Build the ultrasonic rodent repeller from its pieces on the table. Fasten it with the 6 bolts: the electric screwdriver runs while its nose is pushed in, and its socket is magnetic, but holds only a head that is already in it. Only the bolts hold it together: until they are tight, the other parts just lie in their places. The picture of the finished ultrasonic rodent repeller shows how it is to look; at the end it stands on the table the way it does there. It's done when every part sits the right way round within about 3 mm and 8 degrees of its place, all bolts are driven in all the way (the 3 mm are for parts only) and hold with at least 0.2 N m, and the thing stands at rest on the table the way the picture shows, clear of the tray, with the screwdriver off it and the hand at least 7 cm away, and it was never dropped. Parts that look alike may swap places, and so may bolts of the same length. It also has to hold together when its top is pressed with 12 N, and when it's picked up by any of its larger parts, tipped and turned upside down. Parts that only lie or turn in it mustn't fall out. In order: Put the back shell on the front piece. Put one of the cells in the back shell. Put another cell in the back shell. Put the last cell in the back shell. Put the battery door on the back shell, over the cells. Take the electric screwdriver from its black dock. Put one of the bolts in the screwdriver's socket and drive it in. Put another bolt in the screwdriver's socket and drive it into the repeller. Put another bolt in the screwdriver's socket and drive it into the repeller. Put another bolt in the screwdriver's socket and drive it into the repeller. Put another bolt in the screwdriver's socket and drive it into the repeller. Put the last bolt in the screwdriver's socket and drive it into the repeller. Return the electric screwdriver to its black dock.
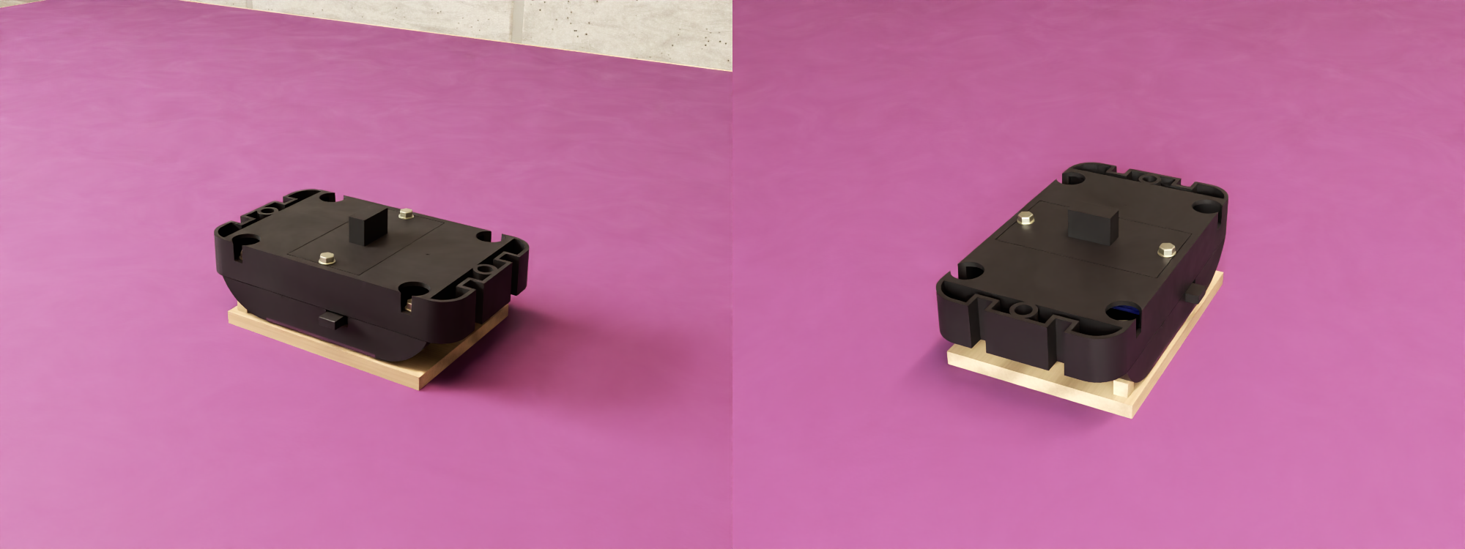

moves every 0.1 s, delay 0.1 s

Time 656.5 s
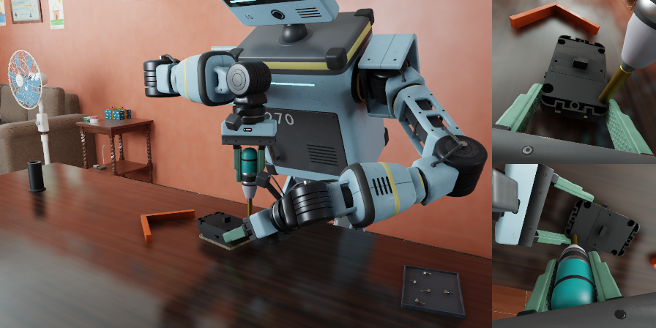C514 R503568482500600501401500515036e450516536 L498595476438550560570501572075e606555464

hold
hold
hold
R500505500
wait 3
Re500519499
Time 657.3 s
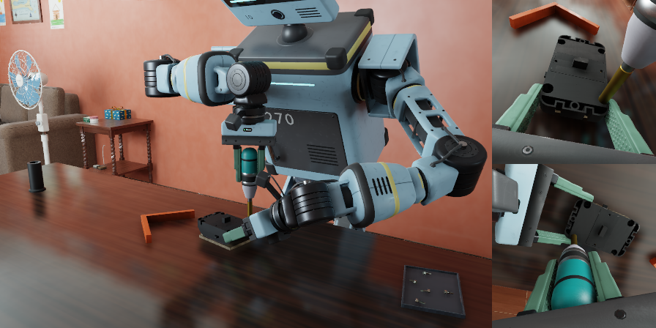C514 R503568482500600501401500515036e450516536 L498595476438550560569501572075e606555464

hold
R500504500500497500500 L500501500
R500502500500495500500 L500503500
R500500501500496500500
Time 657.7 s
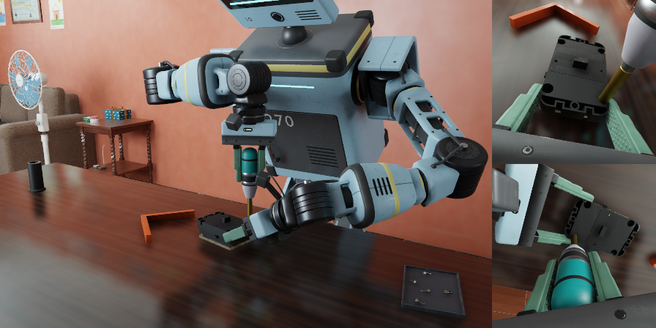C514 R503568482500600501401500514036e450520536 L498595476437550560569501572075e606556463

R500498501
R499496500
R500494500
R500487500
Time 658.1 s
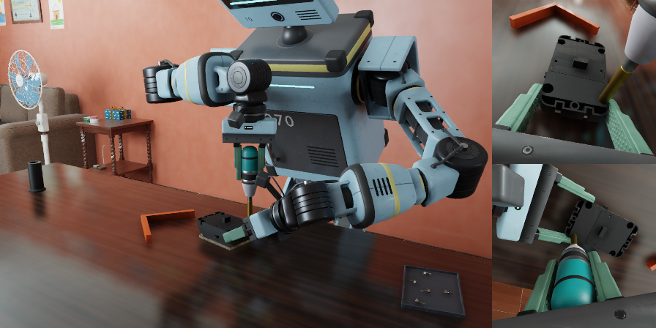C514 R503567482500600501401500510036e450519536 L498595476437550560569500572075e606556463

R500481500
R500482500 L500502500
R500486500 L500500500
R500491500
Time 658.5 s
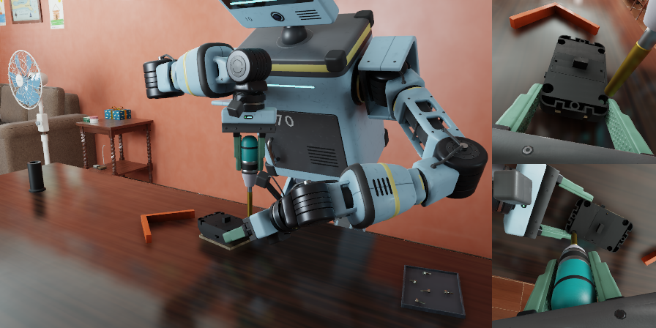C514 R503561482500600501401500510036e450516536 L498595476437550560569500572075e606556464

hold
hold
hold
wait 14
L500500500500500500517
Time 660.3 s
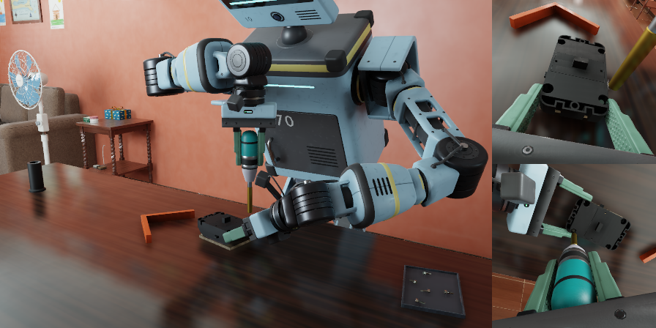C514 R503559482500600501401500510036e450515536 L498595476437550560569500572075e606556463

hold
hold
hold
R500497499499500499500 L502496498
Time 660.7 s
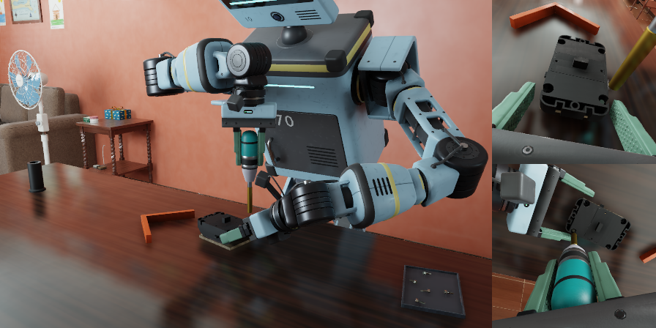C514 R503559482500600501401500510036e450515536 L498595476437550560569500572092e606556463

R501490498496500496500 L508488493
R501482493493501492500 L516480486
R502478485489503487500 L526475479
R503480480488503485500 L529476477502498497460
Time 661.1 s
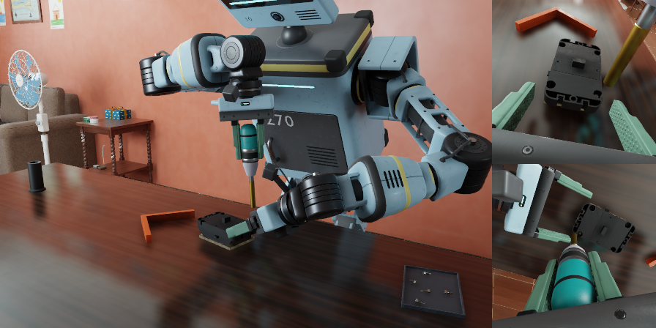C514 R504554480508599494401509511036e448514537 L503589472437550560569501572092e609553463

R501487480490502488500 L525484481506493489460
R500494483493501492500 L519494487510488482460
R499497487495501495500 L515498490512484477460e508480497
R500498492497501497500 L516500490512482475461
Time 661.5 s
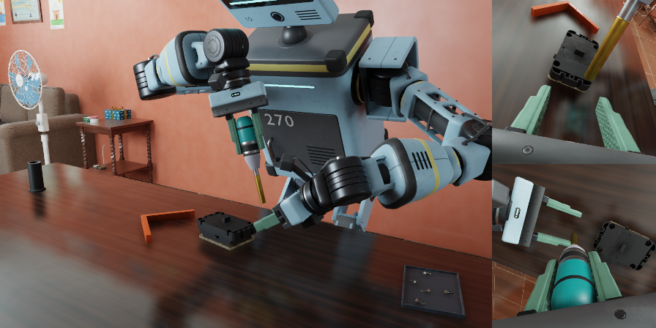C514 R504550472524595480404526512036e444517540 L513583464440556557557481580049e617546462

L517501489512481476500
L520502489512480476500
L521501488511479477500
L522501487510478477500
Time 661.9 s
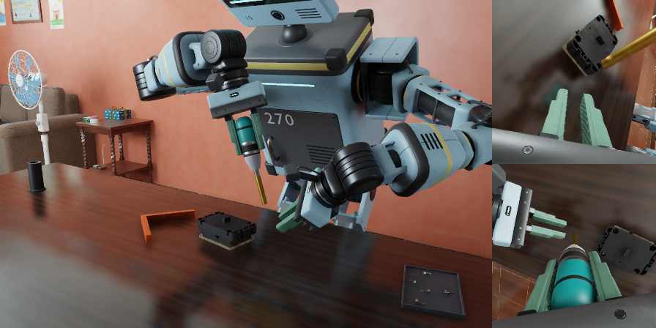C514 R504549470525594478405528512036e443517540 L521584459446567551520452585017e620539461

L521502487510477478500
L520501487509476478500
L521501487509476479500
L521500486508475479500
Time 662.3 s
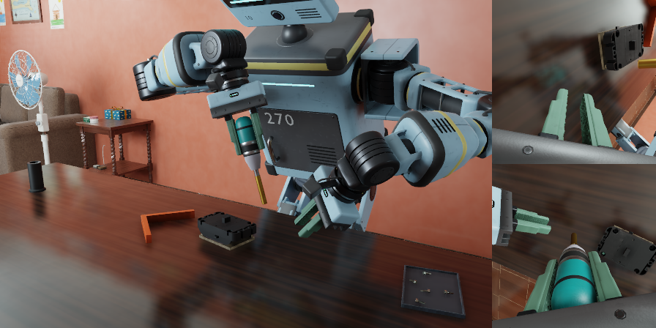C514 R504549470525594478405528512036e443517540 L530584454454577543473441576017e624533461

L521501487507474480500
L521500487506473481500e508487501
L522501488506473481500
L523501488506472482500
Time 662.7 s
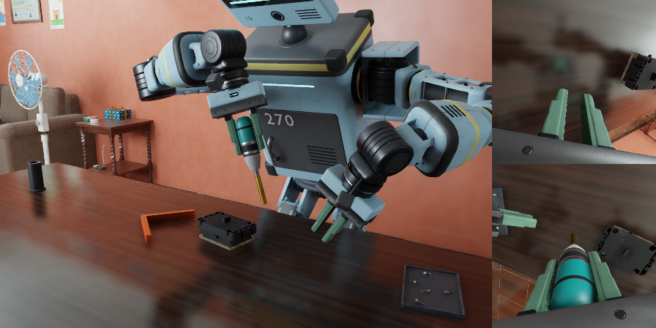C514 R504550470525594478405528512036e443517540 L539585448462586535431448551017e628528462

L522501487505472483500
L523502486504471483500
L523501486503470484500
L524501487502470485500
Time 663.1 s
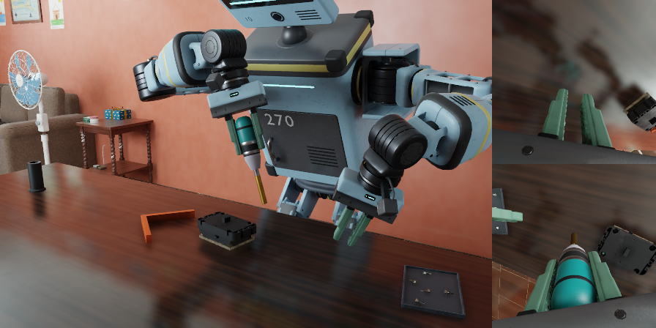C514 R504549470525594478405528512036e443517540 L549585442471592527406467513017e631525463

L523500487501470485500
L521500487501470486500e505492503
L521500487500469487500
L521500486499469488500
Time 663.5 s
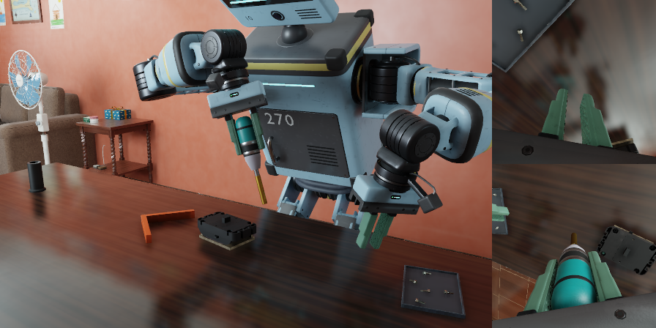C514 R504549470525594478405528512036e443517540 L558585436481597517406487469017e634523465

L522501486498469488500
L521500486497468489500
L519500488496468490500
L517501489496469491500
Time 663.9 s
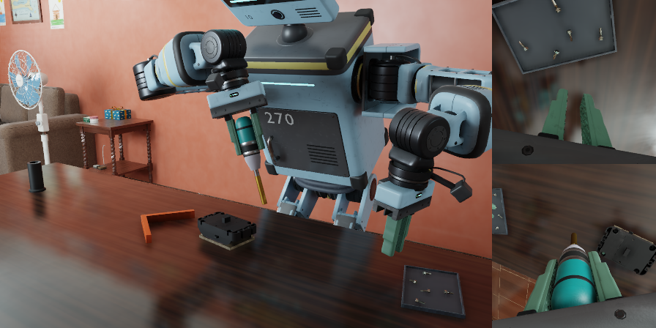C514 R504549470525594478405528512036e443517540 L567585431492599507430499429017e637521466

L517503490496471493500
L516507491496477494500
R500499500 L515513492497488497500
L514516492499497499500
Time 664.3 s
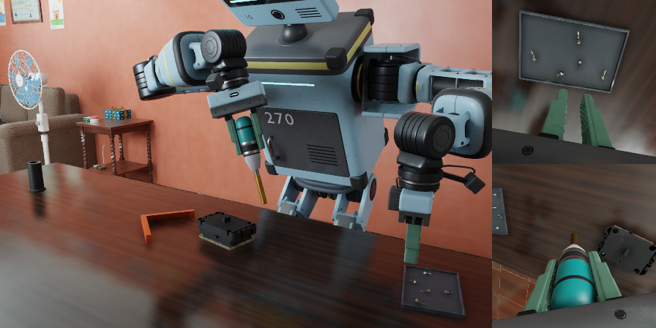C514 R504549470525594478405528512036e443517540 L574587427500600500461500408017e638521467

L510514495
L504509498
L501504499
hold
